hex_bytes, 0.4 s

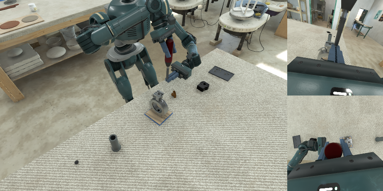R 100 455 690, 37 87 -33, -67 0 -75, 35. L 98 628 702, -77 11 -62, -63 0 78, 2. Base. Camera 836, -4 73 69, 100 5 0

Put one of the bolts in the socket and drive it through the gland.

8068037F9800800800FEE7FA7FB7FF7FF7F27FDD9C800800800
